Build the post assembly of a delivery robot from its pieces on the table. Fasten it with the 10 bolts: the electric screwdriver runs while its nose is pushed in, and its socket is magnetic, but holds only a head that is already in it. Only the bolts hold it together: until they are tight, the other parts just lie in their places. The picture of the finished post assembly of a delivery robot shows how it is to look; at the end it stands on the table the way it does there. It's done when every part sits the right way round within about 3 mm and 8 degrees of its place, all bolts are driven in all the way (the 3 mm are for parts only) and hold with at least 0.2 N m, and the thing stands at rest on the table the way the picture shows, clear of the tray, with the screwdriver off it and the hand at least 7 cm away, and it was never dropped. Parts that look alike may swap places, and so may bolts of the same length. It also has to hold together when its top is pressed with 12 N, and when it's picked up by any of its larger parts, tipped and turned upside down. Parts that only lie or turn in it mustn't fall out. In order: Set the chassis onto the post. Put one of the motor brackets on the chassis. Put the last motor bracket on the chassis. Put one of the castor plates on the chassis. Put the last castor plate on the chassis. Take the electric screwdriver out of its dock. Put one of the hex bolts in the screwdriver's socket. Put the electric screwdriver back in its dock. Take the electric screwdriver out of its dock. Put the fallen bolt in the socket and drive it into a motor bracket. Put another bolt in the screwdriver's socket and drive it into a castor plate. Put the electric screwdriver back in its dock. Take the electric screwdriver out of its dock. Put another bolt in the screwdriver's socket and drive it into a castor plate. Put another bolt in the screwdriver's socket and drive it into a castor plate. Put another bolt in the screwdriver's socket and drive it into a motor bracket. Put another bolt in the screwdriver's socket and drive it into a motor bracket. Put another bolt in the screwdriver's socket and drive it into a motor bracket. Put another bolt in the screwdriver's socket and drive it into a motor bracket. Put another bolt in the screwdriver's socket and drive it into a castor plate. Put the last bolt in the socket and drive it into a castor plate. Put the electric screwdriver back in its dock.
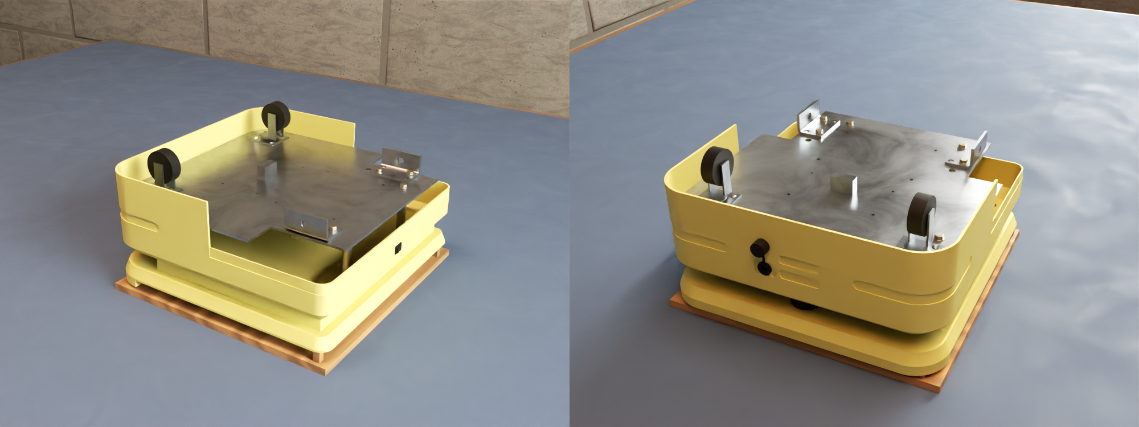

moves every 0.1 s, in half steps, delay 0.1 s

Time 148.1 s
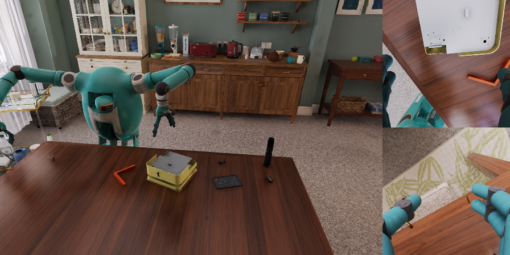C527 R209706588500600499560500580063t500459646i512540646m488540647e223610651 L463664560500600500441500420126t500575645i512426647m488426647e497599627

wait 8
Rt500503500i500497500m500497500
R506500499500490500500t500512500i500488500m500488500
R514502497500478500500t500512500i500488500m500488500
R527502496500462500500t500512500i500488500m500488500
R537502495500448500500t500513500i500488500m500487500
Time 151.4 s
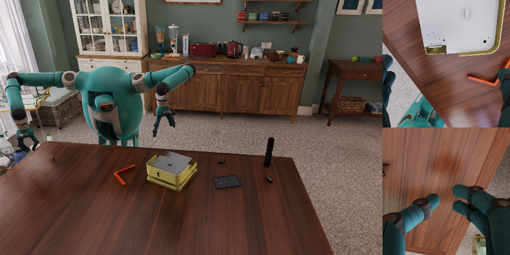C527 R256710580500600500403500474015t500483646i512516647m488515647e224618640 L463664560500600500441500420126t500575645i512426647m488426647e497599627

R539502494500440500500
R539502494500438500500
R540504492500438500500
R542504494500438500500
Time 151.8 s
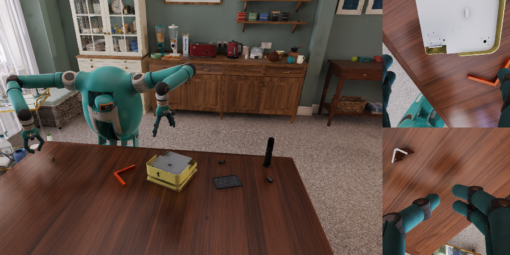C527 R264710578499600500426500433015t500483646i512516647m488515647e225621635 L463664560500600500441500420126t500575645i512426647m488426647e497599627

R540502492501438498500
R540502492501438498500
R540502492500440500500e509508468
R539502494500440500500
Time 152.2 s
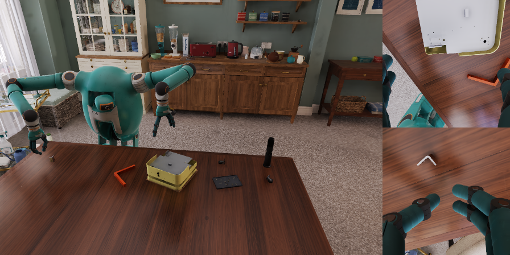C527 R273711577500600500465500406015t500483646i512516647m488515647e227625629 L463664560500600500441500420126t500575645i512426647m488426647e497599627

R539502494500440500500
R538498493498442499500
R530504498500454500500
R518502497500470500500
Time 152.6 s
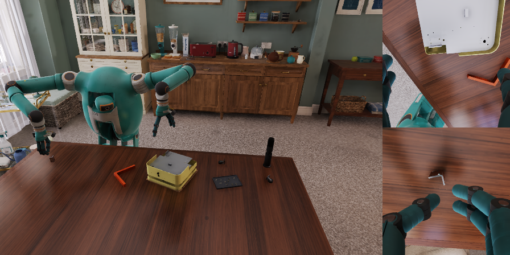C527 R282711576500600500508500400015t500483646i512516647m488515647e229627623 L463664560500600500441500420126t500575645i512426647m488426647e497599627

R510500499500484500500
R503500499
hold
hold
hold
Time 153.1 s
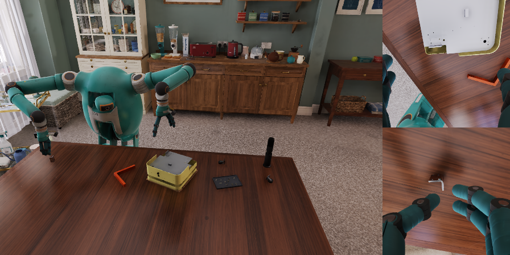C527 R284711575500600500518500402015t500483646i512516647m488515647e230628621 L463664560500600500441500420126t500575645i512426647m488426647e497599627

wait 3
R500502500
R500510500
R501518503500498500500
R501530503
R500536500
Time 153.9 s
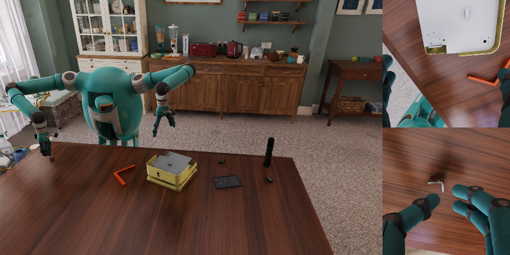C527 R284713575500600500519500402015t500483646i512516647m488515647e230629621 L463664560500600500441500420126t500575645i512426647m488426647e497599627

R500530500
R501520498
R504512500
R507504500
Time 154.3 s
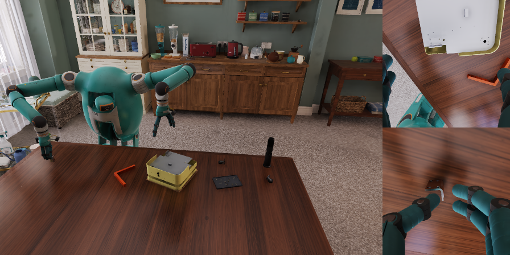C527 R284720575500600500519500402015t500483646i512516647m488515647e231633620 L463664560500600500441500420126t500575645i512426647m488426647e497599627

R509500501
R511500502
R512500503
R512500503
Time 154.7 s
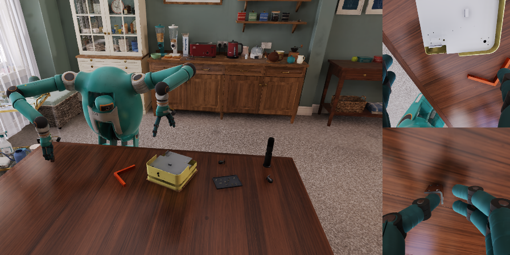C527 R286720576500600500519500402015t500483646i512516647m488515647e231634619 L463664560500600500441500420126t500575645i512426647m488426647e497599627

R511498505
R511492505
R515484507
R517478511
